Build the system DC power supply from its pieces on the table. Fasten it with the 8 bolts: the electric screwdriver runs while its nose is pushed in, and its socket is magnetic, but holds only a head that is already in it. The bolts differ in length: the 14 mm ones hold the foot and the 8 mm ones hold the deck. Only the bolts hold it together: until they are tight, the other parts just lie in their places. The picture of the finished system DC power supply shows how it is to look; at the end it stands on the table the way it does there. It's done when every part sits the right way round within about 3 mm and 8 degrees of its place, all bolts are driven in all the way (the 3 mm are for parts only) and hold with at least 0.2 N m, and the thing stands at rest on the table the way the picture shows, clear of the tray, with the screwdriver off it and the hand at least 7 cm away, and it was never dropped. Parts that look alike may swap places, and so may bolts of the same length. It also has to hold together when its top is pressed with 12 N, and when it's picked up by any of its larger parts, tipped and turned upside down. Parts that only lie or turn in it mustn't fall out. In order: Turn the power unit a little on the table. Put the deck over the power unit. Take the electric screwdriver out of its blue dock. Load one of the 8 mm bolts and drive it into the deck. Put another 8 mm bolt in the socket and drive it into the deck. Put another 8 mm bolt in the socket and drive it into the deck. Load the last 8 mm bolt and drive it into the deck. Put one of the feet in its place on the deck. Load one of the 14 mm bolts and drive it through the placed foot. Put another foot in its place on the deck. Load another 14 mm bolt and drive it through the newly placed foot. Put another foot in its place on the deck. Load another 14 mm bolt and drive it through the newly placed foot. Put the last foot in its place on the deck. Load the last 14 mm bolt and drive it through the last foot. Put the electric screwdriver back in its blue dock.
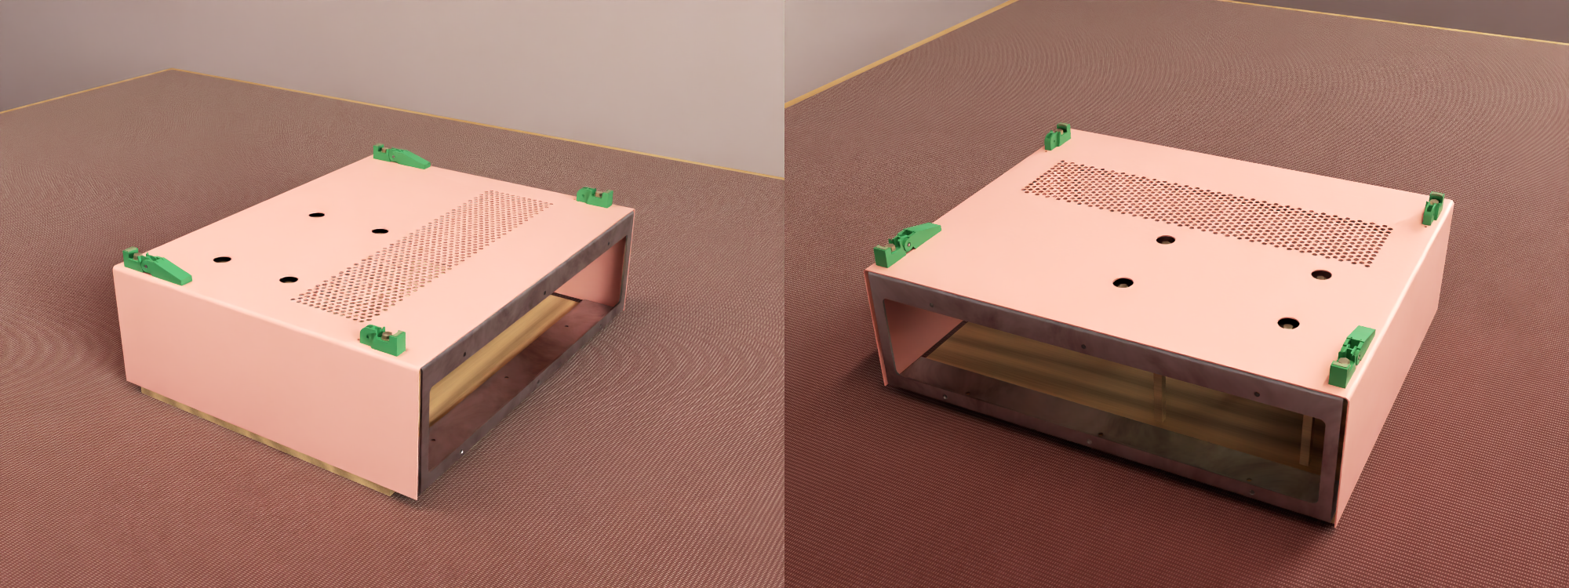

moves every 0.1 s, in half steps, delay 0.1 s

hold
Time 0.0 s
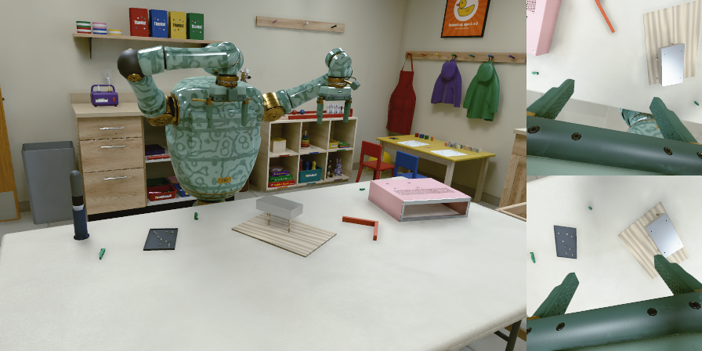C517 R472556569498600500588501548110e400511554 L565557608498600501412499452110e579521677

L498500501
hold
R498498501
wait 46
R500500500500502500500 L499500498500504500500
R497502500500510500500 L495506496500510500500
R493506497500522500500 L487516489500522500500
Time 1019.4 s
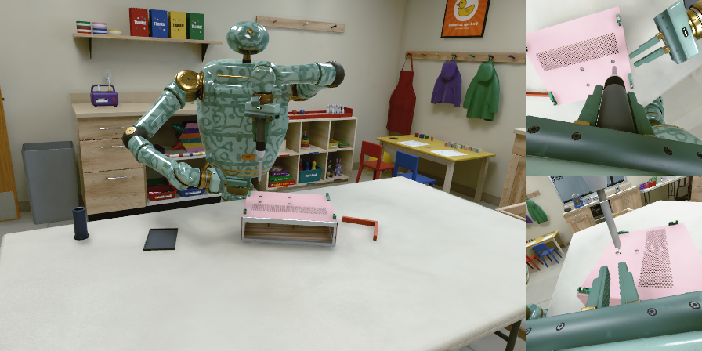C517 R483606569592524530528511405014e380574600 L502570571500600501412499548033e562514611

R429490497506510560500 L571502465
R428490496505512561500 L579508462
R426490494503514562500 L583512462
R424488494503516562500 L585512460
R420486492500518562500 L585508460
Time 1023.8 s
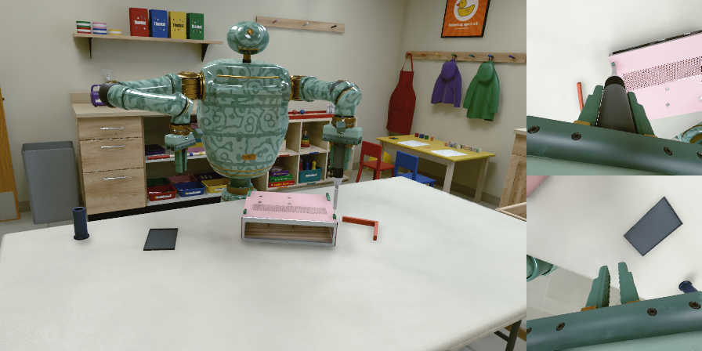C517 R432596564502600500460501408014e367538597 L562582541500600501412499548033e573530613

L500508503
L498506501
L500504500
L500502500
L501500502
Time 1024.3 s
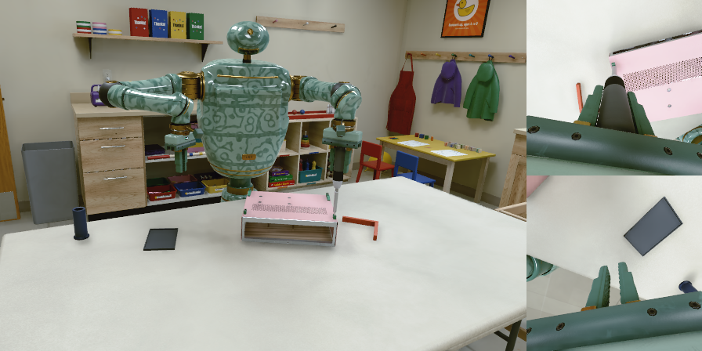C517 R432596564502600500460501408014e367538597 L562584541500600501412499548033e573531613

hold
L500498503
hold
hold
hold
hold
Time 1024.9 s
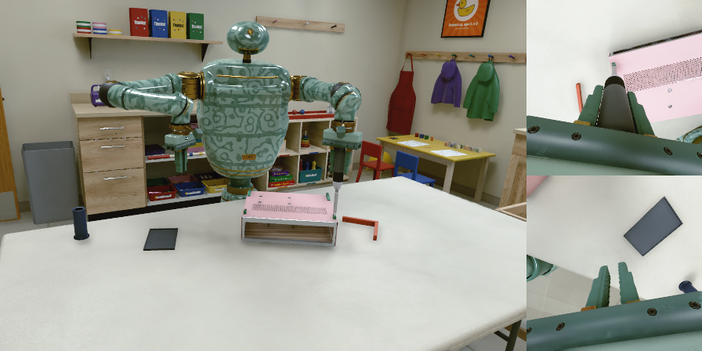C517 R432596564502600500460501408014e367538597 L562585541500600501412499548033e573532613

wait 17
L500500503
L498504501
L498506501
L498504501
L500502503
hold
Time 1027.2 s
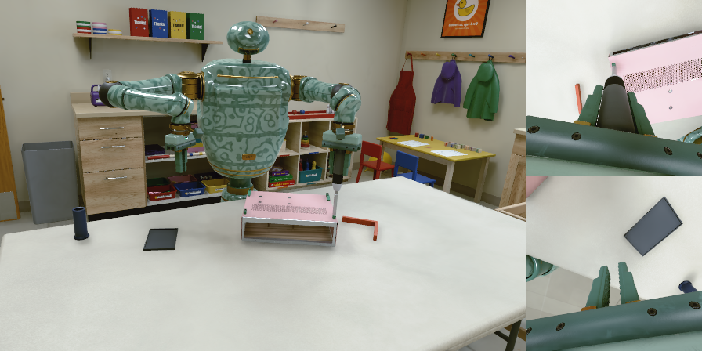C517 R432596564502600500460501408014e367538597 L562586541500600501412499548033e573533613

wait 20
L501500502
hold
hold
L501500502
hold
L500502503
hold
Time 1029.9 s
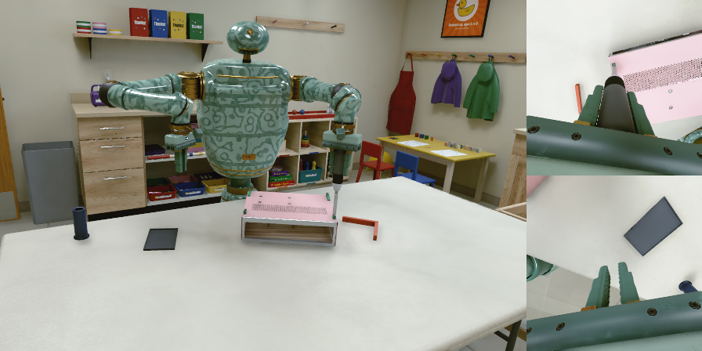C517 R432596564502600500460501408014e367538597 L562586541500600501412499548033e574533614

hold
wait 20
L500500500
L503500500
hold
hold
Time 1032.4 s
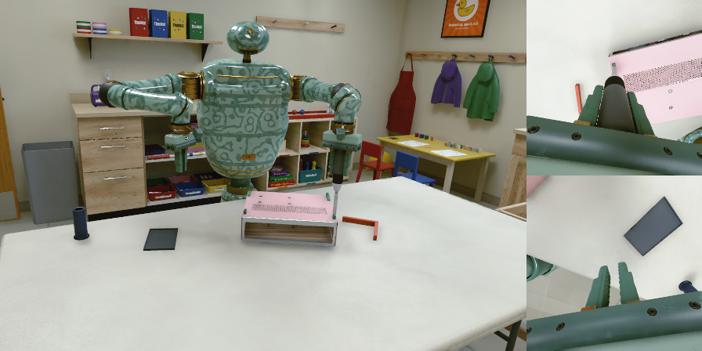C517 R432596564502600500460501408014e367538597 L562586541499600501412499548033e574533614

hold
hold
L498500501
hold
hold
hold
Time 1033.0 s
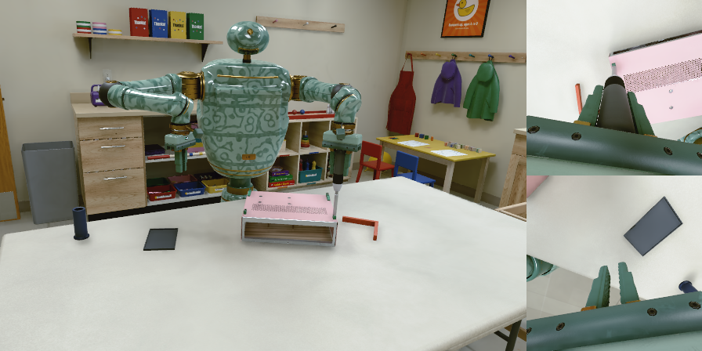C517 R432596565502600500460501408014e367538597 L562586541500600501412499548033e574533613

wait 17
L498502501
L498504501
L498506501
hold
hold
L500506500
hold
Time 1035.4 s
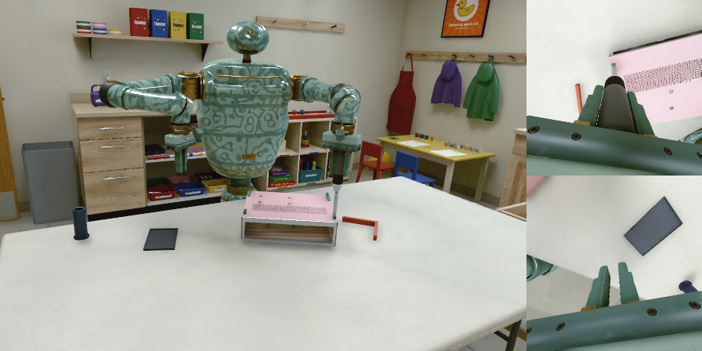C517 R432596565502600500460501408014e367538597 L562587541500600501412500548033e573533613

hold
hold
hold
L500506500
hold
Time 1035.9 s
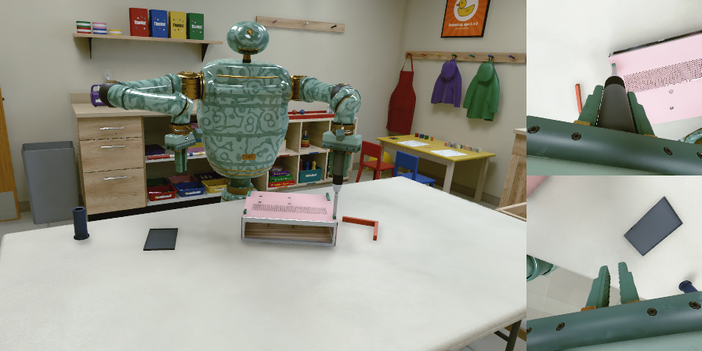C517 R432596565502600500460501408014e367538597 L562587541500600501412500548033e573533613

L498506501
hold
L501506502
hold
hold
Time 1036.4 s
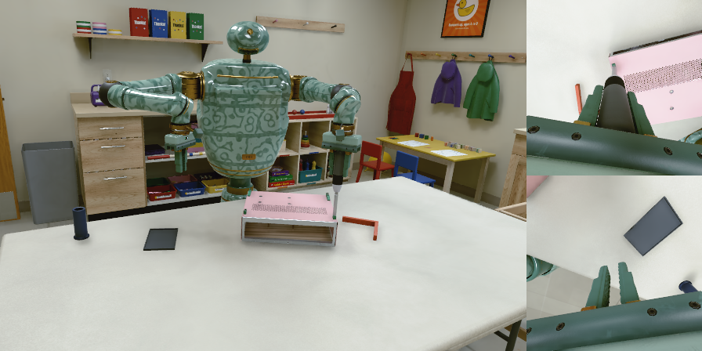C517 R432596565502600500460501408014e367538597 L562587541500600501412499548033e573533613

hold
L498506501
hold
Le494542499
L500506500501500502500
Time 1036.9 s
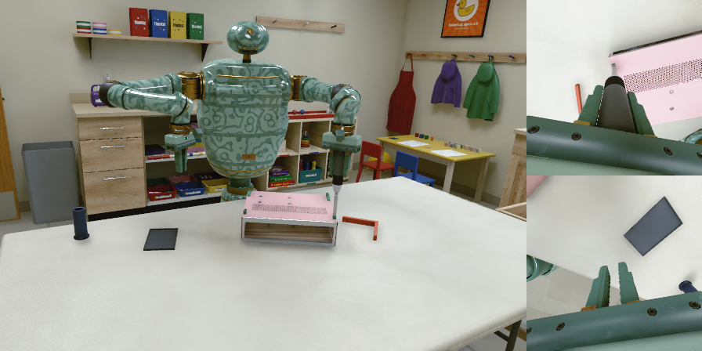C517 R432596565502600500460501408014e367538597 L562587541500600501412500548033e573536613

hold
hold
hold
hold
hold
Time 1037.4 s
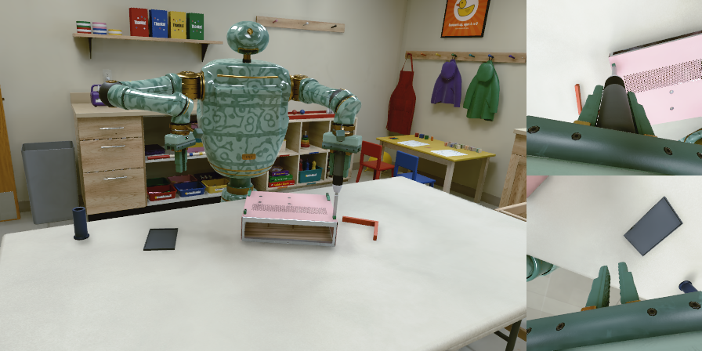C517 R432596565502600500460501408014e367538597 L562587541500600501412499548033e573538613

hold
L498506501
hold
hold
hold
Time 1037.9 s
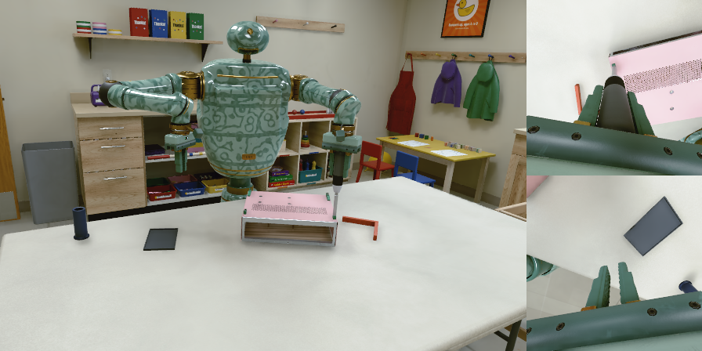C517 R432596565502600500460501408014e367538597 L562587541500600501412499548033e573538613

L498506501
hold
hold
L501506502
hold
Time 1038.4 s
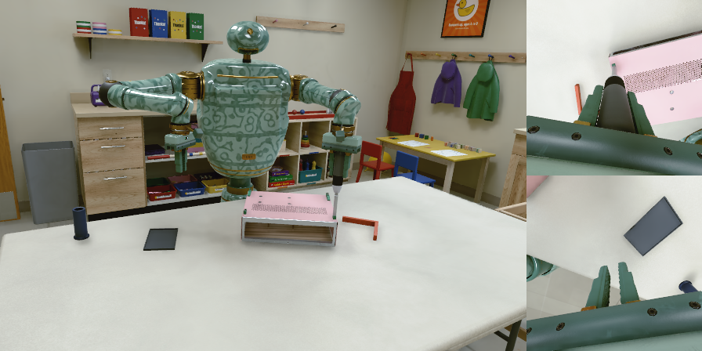C517 R432596565502600500460501408014e367538597 L562588541500600501412500548033e573538613

hold
L498506501
hold
hold
hold
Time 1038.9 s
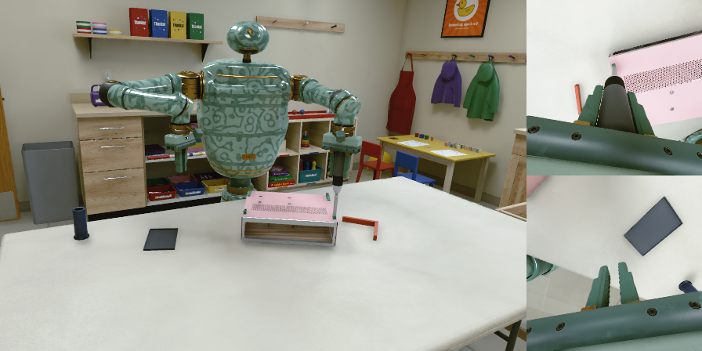C517 R432596565502600500460501408014e367538597 L562588541500600501412499548033e573538613

L498506501
hold
hold
L500506500
hold
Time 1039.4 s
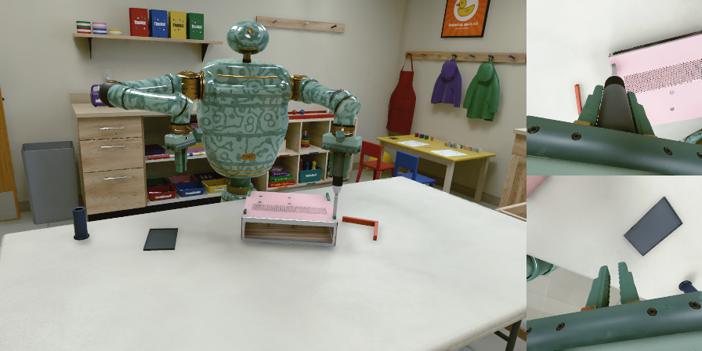C517 R432596565502600500460501408014e367538597 L562588541500600501412499548033e573538613

L498506501
hold
hold
hold
L498506501
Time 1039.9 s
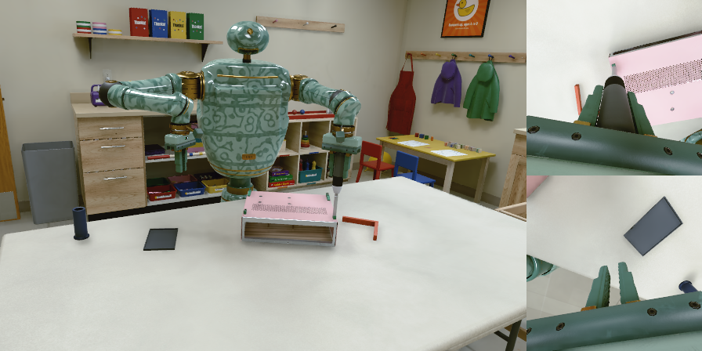C517 R432596565502600500460501408014e367538597 L562588541500600501412499548033e573539613

hold
L498506501
hold
hold
hold
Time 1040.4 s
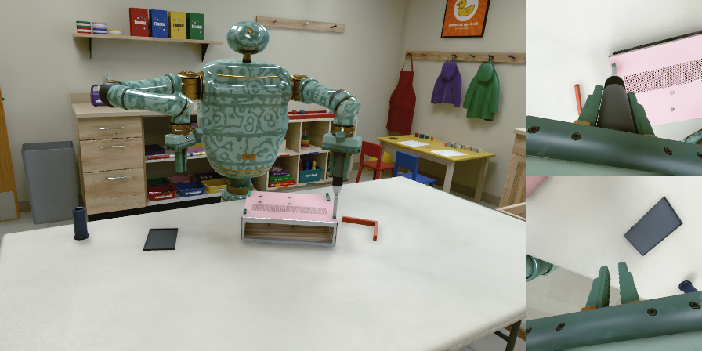C517 R432596565502600500460501408014e367538597 L562588541500600501412499548033e573539613

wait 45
L498508501
hold
L498506501
hold
hold
hold
hold
hold
hold
hold
hold
hold
hold
hold
hold
hold
hold
hold
R500500500
R494500499 L500504500
R488500497 L501500502
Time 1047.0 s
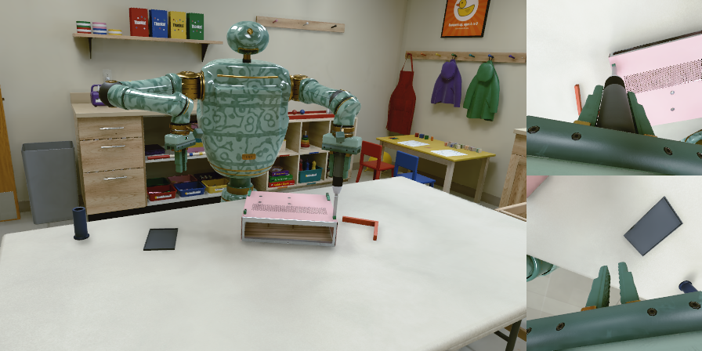C517 R432596565502600500460501408014e367538597 L562588541500600501412499548033e572539613

R479500495 L500492503
R472500496 L498486504
R469498495 L488480511
R468496494 L475472520
R475498496 L456474535
